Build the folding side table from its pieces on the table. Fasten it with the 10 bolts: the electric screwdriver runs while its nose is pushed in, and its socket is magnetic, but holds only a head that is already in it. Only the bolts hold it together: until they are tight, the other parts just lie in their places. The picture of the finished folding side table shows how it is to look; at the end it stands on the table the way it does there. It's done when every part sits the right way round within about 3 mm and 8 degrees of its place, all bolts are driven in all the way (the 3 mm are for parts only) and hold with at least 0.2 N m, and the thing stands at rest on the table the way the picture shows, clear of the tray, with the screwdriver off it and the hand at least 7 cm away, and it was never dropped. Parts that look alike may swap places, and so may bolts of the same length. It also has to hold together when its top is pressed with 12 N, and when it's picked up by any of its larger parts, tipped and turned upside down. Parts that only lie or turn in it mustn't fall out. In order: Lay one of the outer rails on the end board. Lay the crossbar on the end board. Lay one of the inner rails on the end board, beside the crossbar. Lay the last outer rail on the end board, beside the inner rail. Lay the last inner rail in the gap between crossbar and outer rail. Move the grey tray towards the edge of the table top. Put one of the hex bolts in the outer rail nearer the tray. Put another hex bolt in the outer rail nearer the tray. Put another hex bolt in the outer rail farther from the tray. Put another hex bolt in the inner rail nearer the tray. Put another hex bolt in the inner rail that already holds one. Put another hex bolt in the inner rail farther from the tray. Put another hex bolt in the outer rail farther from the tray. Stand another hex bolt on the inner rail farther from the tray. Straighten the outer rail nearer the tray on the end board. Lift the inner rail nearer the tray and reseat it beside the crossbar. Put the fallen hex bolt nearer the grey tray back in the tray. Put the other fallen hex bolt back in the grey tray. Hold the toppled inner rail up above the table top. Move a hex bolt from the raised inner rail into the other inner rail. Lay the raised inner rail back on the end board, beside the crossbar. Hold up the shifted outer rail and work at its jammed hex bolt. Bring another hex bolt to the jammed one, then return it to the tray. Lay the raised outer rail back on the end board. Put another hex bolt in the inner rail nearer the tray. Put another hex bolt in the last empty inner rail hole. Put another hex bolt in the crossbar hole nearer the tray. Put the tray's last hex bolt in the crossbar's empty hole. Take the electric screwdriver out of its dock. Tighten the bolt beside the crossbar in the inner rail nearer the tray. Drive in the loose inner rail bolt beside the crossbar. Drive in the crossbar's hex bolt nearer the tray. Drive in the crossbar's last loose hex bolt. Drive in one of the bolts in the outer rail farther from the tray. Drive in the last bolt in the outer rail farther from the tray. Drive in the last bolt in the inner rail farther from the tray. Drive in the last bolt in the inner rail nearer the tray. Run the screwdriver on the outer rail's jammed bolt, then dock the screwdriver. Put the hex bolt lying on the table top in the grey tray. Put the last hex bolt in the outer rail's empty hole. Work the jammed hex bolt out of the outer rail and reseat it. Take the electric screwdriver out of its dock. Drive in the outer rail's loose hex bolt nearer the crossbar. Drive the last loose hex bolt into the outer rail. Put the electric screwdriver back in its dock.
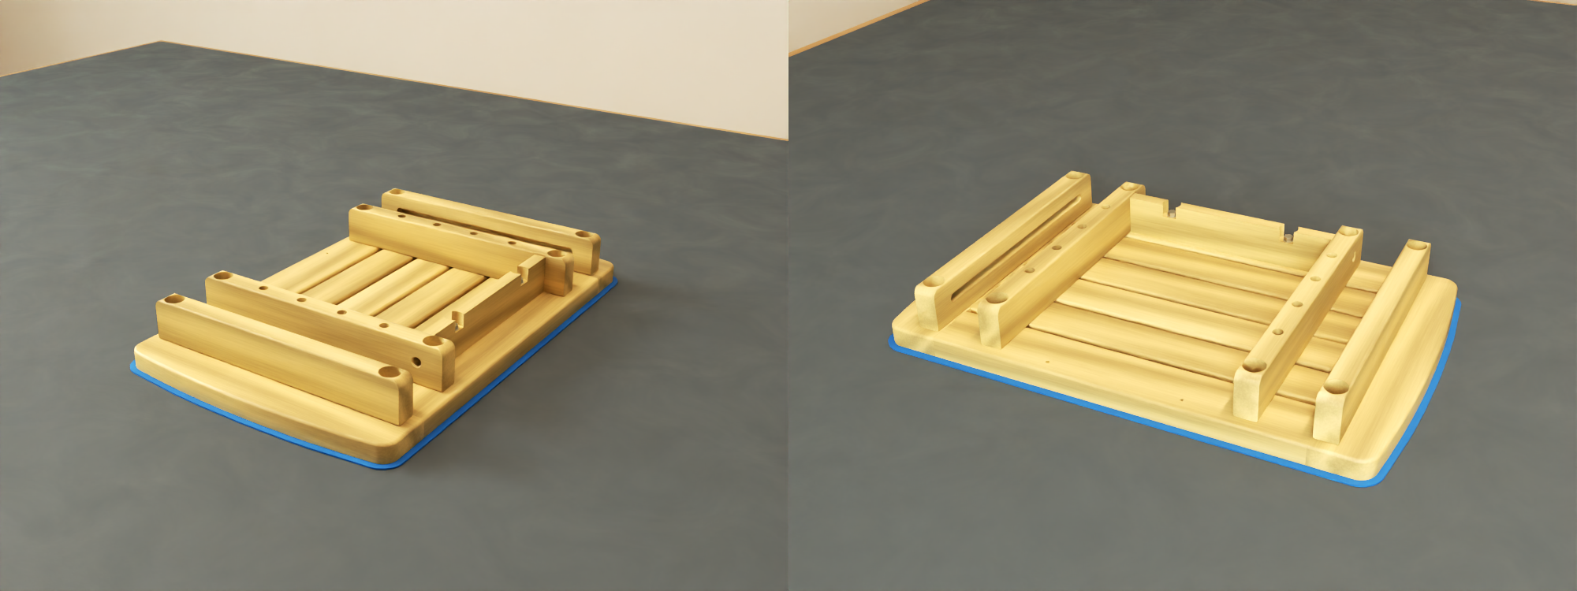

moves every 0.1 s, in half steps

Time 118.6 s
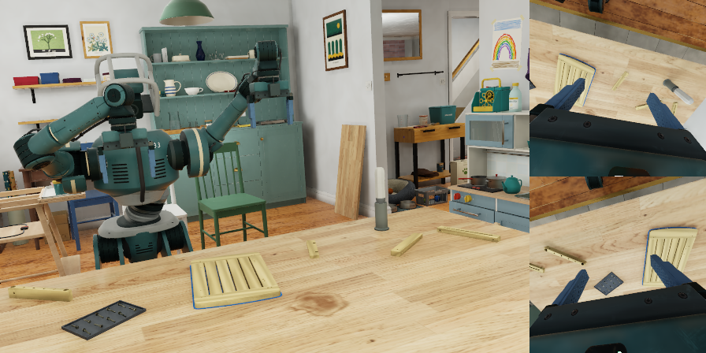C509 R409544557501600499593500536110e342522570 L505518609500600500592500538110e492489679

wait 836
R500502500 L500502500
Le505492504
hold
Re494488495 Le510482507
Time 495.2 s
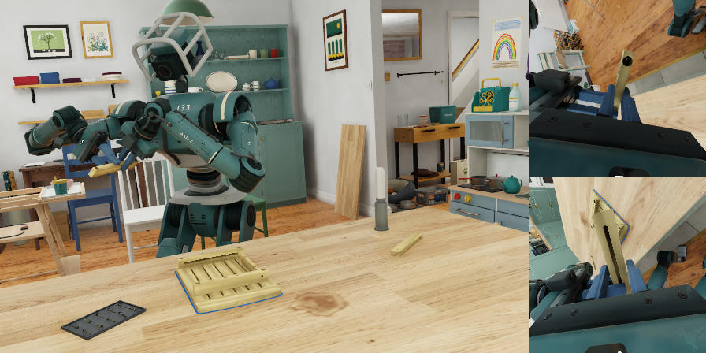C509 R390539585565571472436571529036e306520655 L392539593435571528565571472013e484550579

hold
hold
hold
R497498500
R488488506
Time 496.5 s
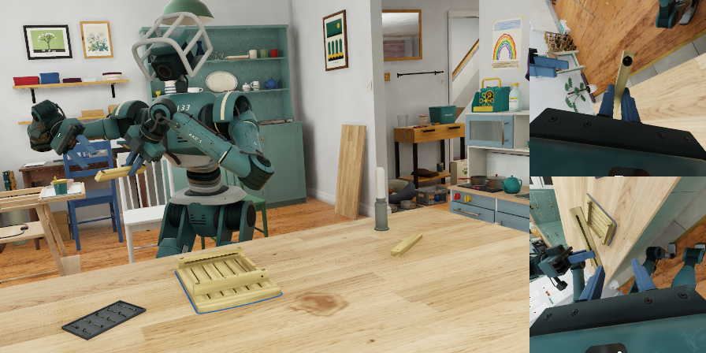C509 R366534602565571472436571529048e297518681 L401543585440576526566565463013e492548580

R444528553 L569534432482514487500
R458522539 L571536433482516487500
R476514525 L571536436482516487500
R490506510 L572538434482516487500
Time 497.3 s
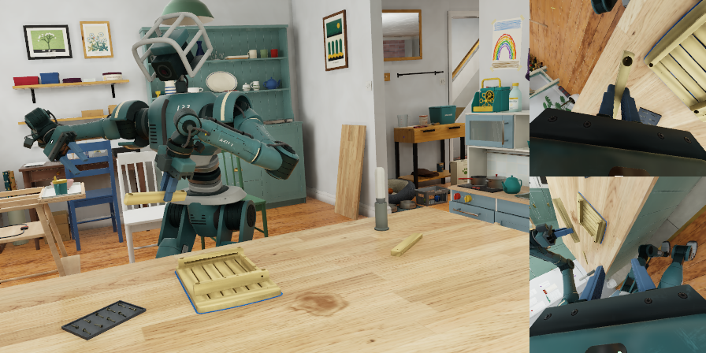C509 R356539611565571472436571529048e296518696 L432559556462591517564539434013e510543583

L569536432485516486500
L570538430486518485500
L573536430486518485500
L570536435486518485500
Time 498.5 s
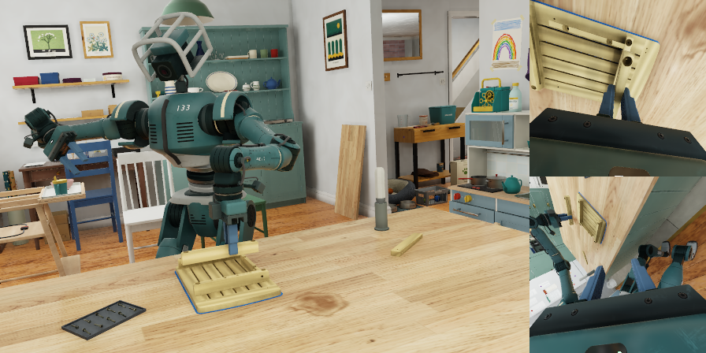C509 R356539611565571472436571529048e296518695 L475584515496600502539504408013e510537581

L543552457495506494500
L526544472497504498500
L512532487
hold
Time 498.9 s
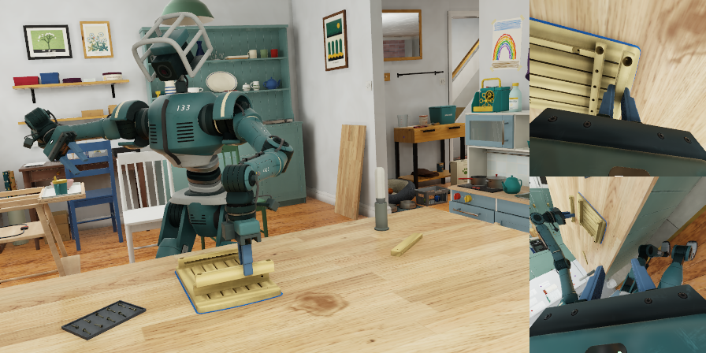C509 R356539611565571472436571529048e296518695 L484595507500600500535500406013e506538579

L500504497
hold
hold
hold
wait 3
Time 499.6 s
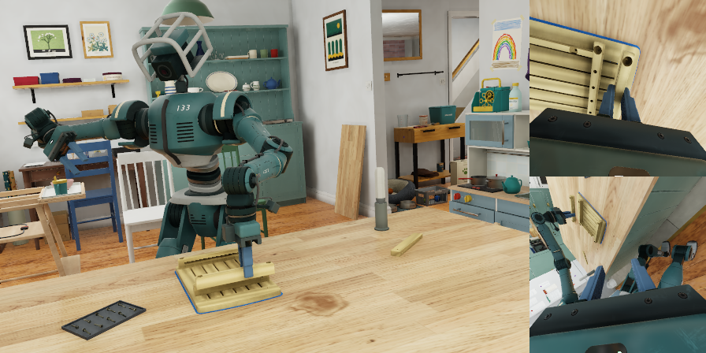C509 R356539611565571472436571529048e296518695 L484596507500600500535500406013e505538579

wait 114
L502502501
L502506501
L500510500
L498512499
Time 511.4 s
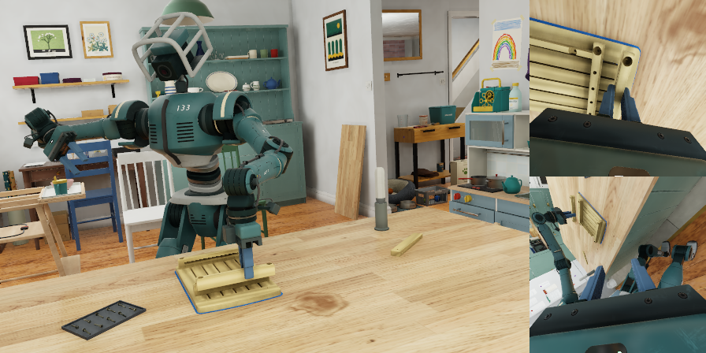C509 R356539611565571472436571529048e296518695 L484597507500600500535500406013e505539579

L500512500
L500512500
L499512502
L499512502
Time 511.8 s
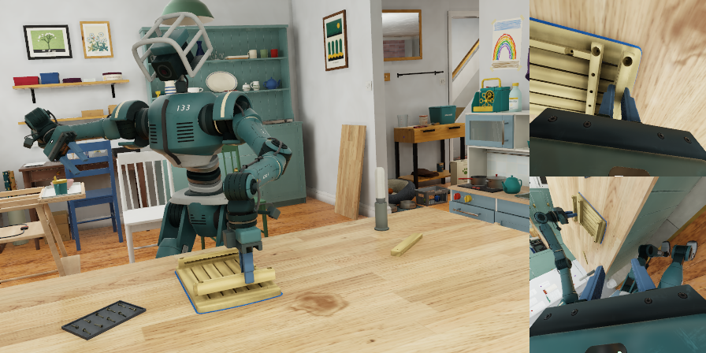C509 R356539611565571472436571529048e296518695 L484599507500600500535500406013e504540579

L500510500
L498508499
L498508499
L500508500
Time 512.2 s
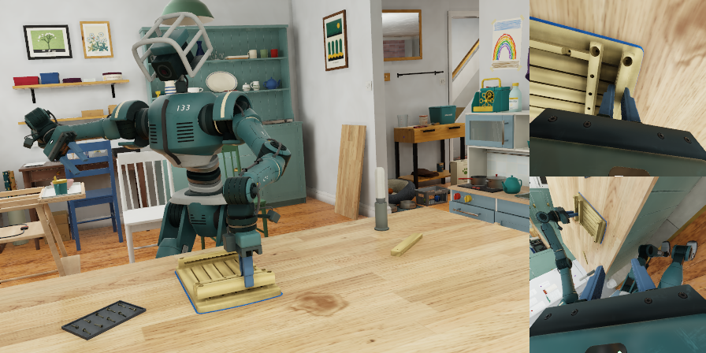C509 R356539611565571472436571529048e296518695 L484602507500600500535500406013e504541579

L500508500
L500506500
L500504500
L500504500
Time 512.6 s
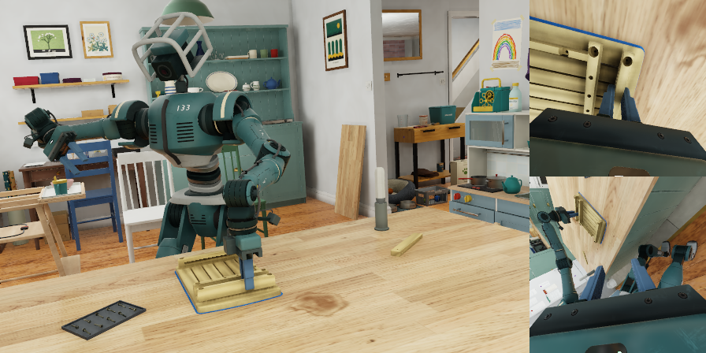C509 R356539611565571472436571529048e296518695 L484603507500600500535500406013e503541579

L500506500
hold
L500504500
L500506500
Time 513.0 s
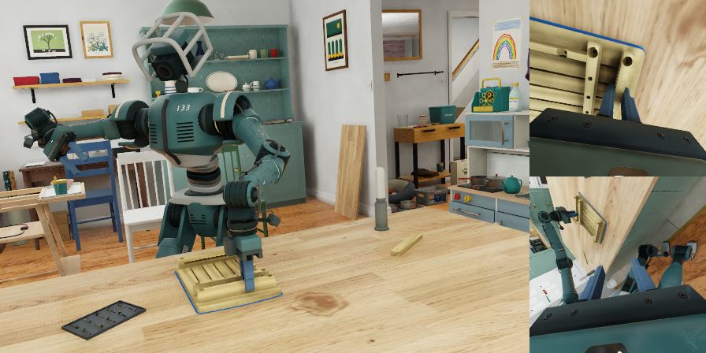C509 R356539611565571472436571529048e296518695 L484604507500600500535500406013e503541579

L500506500
L500508500
hold
L500502500
hold
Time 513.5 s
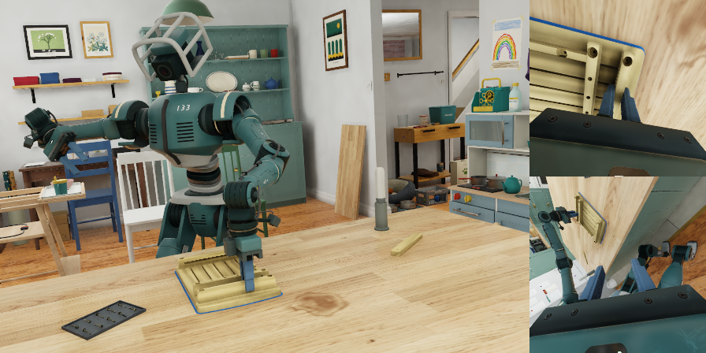C509 R356539611565571472436571529048e296518695 L484604507500600500535500406013e503541579

hold
hold
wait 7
L500502500500500500514
L500502500500500500511
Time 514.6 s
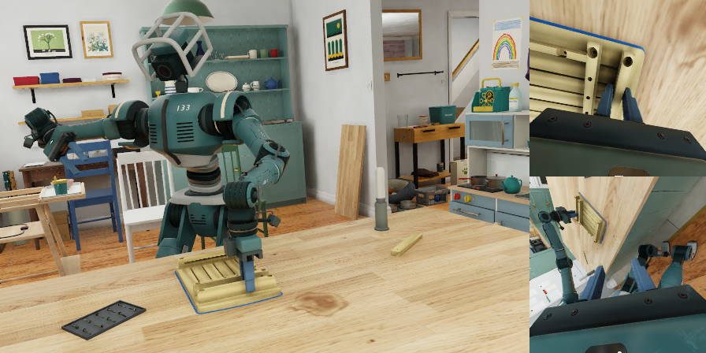C509 R356539611565571472436571529048e296518695 L484604507500600500535500406022e503541579

hold
hold
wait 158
R500500500500500500490 L500494500
L500478500
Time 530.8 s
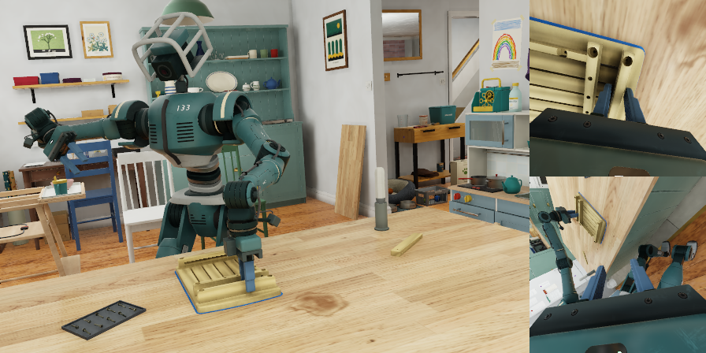C509 R356539611565571472436571529040e296518695 L484603507500600500535500406024e503541579

L496456505
L488432516502500504500
L476420532504500508526
L464420551506498512500
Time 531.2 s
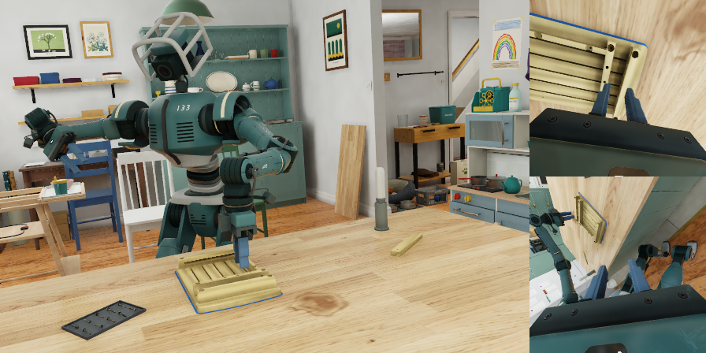C509 R356539611565571472436571529038e296518695 L481591511497600501535502406027e509538581

L455426566508498516500
L450432572509498517500
L445434576509500517500
L444438578509500517500
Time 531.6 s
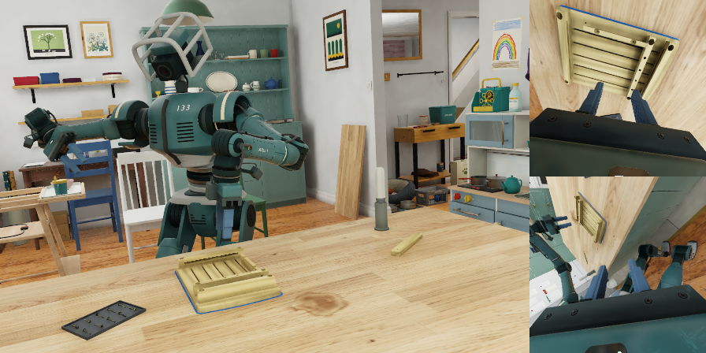C509 R356539611565571472436571529038e296518695 L469574527484598506535512407050e517538585

L442440579509498517500e523494513
L444446578511498518500
L445446579510498520500
L445446579510498520500e516494509
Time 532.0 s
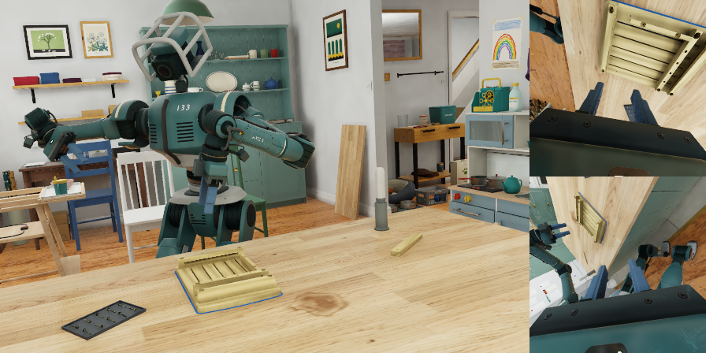C509 R356539611565571472436571529038e296518695 L457562544471595511535521409050e522537588

L444444580511500518500e516484505
L444446580511500518500
L443448582510498520500
L443448582510498520500
